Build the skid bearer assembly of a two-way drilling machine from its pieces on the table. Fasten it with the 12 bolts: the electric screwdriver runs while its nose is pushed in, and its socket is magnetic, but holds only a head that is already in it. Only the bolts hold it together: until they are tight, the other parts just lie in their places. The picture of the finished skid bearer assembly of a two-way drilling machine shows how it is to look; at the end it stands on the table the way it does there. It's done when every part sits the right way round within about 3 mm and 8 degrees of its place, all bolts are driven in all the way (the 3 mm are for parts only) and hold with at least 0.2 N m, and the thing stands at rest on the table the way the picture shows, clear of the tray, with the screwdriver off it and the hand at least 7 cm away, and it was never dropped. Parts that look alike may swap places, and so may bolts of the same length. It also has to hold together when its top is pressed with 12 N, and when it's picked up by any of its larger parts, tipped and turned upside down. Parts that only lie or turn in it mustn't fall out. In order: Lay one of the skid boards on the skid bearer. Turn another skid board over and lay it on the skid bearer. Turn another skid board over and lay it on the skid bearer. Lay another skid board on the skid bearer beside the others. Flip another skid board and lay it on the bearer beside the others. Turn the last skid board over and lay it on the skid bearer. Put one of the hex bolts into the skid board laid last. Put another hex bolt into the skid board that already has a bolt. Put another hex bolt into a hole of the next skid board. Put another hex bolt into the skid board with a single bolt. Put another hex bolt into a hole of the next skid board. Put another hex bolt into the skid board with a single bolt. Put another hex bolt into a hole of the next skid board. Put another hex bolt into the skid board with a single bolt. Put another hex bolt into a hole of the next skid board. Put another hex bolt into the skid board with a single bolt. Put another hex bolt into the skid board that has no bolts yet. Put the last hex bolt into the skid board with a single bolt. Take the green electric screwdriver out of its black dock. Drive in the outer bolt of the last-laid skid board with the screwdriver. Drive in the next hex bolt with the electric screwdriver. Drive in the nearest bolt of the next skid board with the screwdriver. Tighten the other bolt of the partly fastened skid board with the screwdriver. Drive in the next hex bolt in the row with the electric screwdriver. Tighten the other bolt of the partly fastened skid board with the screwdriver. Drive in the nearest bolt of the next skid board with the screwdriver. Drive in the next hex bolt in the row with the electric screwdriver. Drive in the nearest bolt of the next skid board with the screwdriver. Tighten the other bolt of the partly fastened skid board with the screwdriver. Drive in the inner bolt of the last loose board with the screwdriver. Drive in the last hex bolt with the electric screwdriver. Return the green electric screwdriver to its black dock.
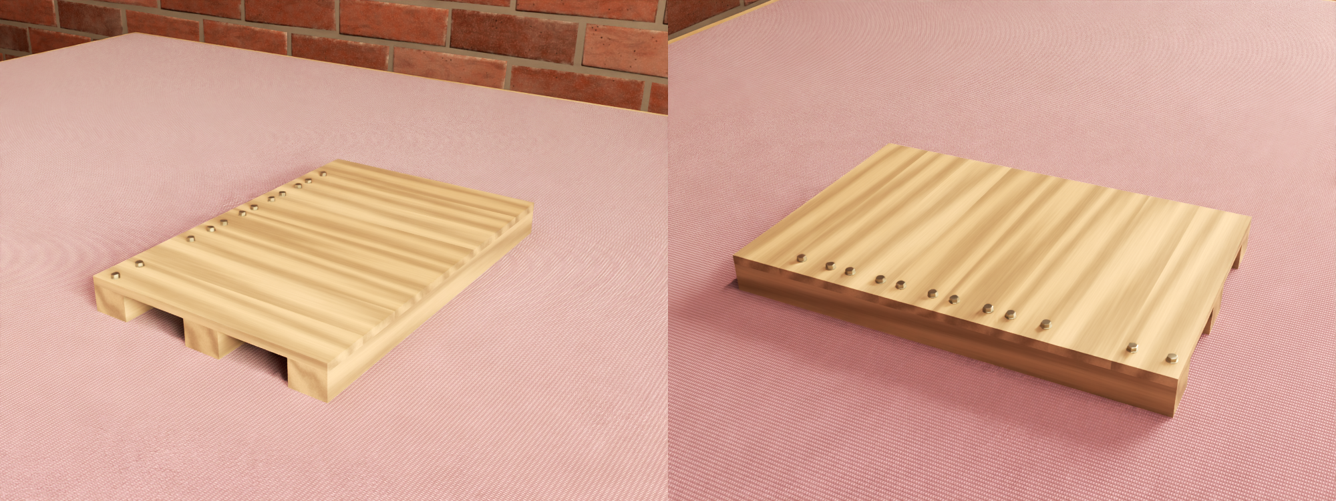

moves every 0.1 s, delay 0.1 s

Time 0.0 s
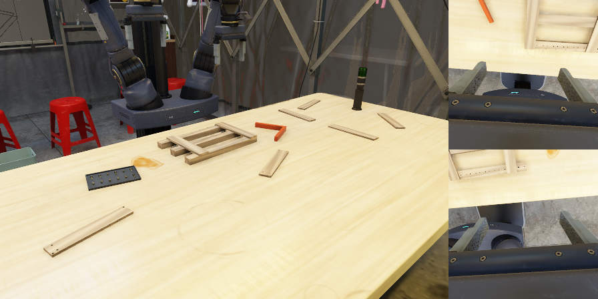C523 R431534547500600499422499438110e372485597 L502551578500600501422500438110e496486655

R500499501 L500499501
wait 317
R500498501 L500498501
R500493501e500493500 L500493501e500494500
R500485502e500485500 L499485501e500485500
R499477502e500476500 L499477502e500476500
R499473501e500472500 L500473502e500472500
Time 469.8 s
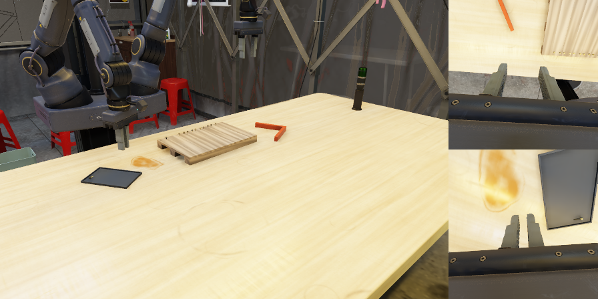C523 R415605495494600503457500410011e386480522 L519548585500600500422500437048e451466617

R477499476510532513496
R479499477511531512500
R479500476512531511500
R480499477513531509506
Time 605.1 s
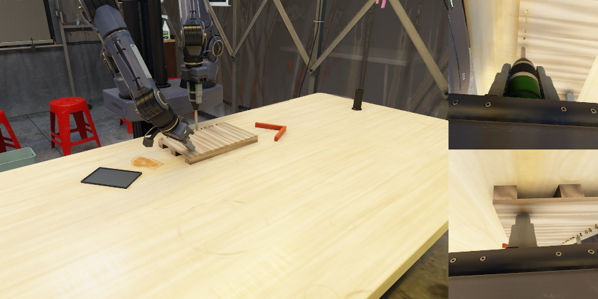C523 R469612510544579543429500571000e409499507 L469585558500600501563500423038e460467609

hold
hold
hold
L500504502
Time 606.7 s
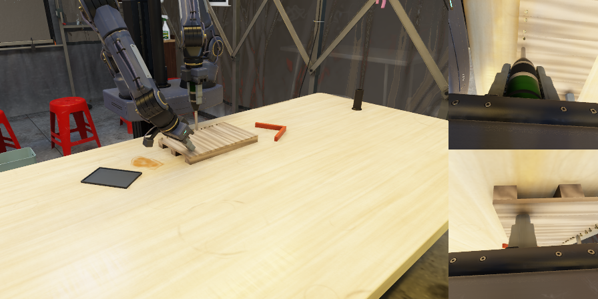C523 R469612510544579543429500571000e409499507 L469585558500600500563500423038e460467608

hold
hold
hold
L499504501
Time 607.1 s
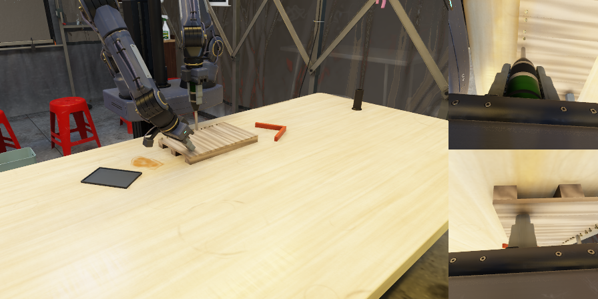C523 R469612510544579543429500571000e409499507 L469585558500600500563500423038e460467608

L499505501
hold
L500504502
hold
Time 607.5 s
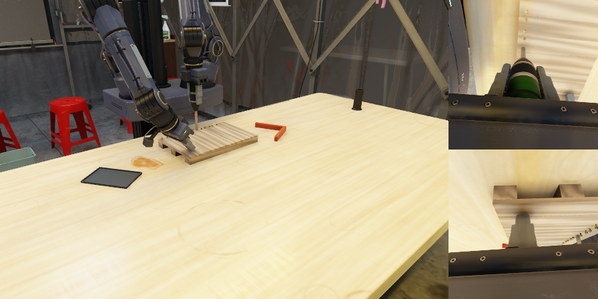C523 R469612510544579543429500571000e409499507 L469585558500600501563500423038e460467608

hold
hold
L499505502
hold
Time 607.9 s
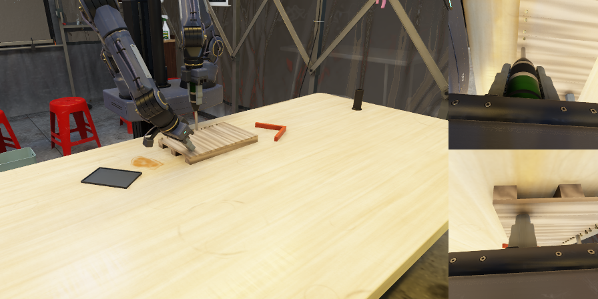C523 R469612510544579543429500571000e409499507 L469586558500600500563500423038e460467608

hold
L500504502
hold
hold
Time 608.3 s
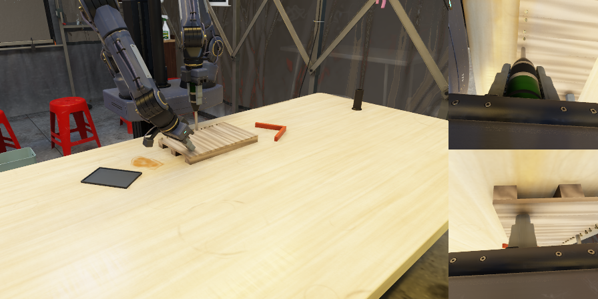C523 R469612510544579543429500571000e409499507 L469586558500600500563500423038e460467608

hold
L499505501
hold
hold
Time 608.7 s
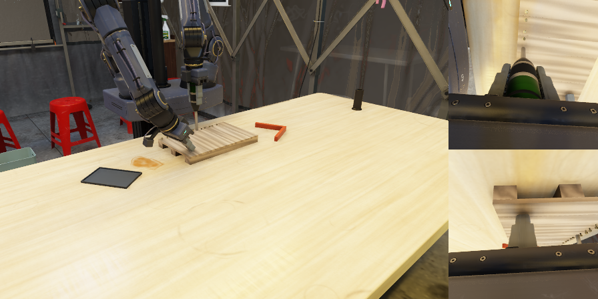C523 R469612510544579543429500571000e409499507 L469586558500600501564500423038e460467608

L500504502
hold
hold
hold
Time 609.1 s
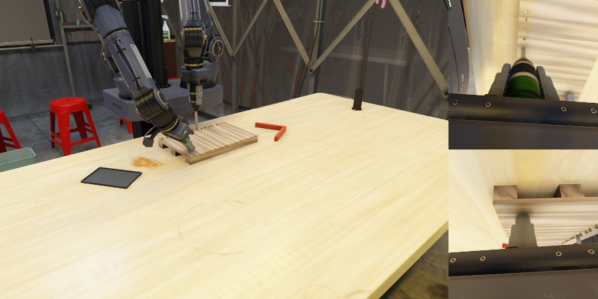C523 R469612510544579543429500571000e409499507 L469586558500600500563500423038e460467608

hold
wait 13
L499503502
L499502502
L499498502
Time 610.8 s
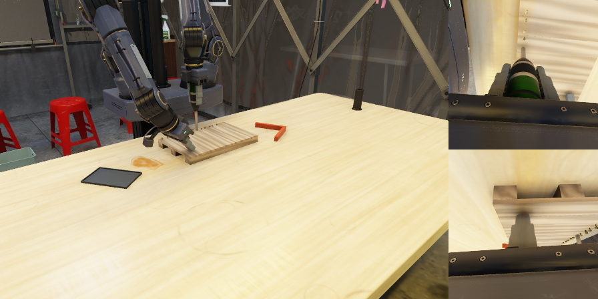C523 R469612510544579543429500571000e409499507 L469586558500600500563500423038e460467608

L499494501
L498491500
L497489499
L494490497
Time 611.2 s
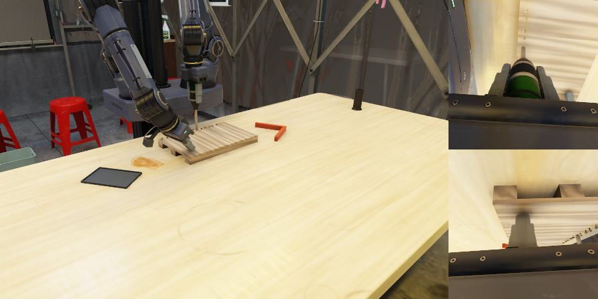C523 R469612510544579544429500571000e409499507 L468583558500600501563500423038e460467609

L493495495
L494499496
L497500498
L499500500
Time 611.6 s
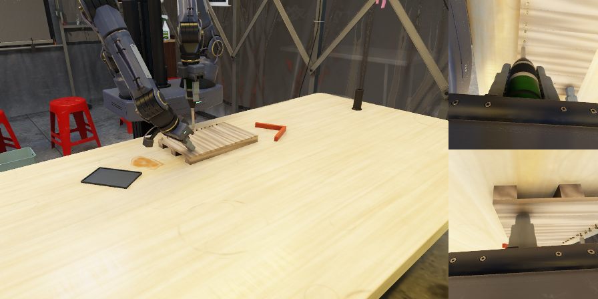C523 R469612510544579543429500571000e409498507 L466582556500600501563501423038e459467610

hold
hold
L500499501
hold
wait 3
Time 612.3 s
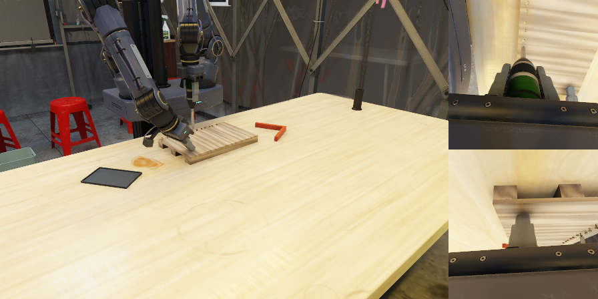C523 R469612510544579543429500571000e409498507 L466582556500600500563501423038e459467609

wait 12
L500500501
L500503501
L500505501
L501505501
L500506501
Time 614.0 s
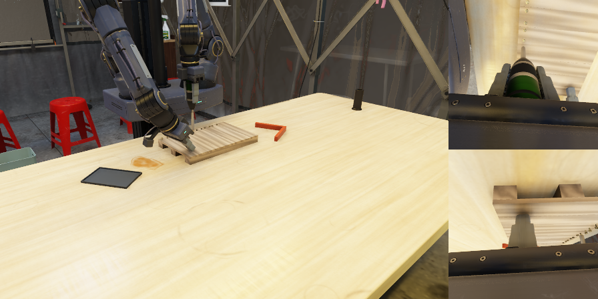C523 R469612510544579543429500571000e409498507 L466584556500600500563500423038e458467608

L500506501
hold
hold
hold
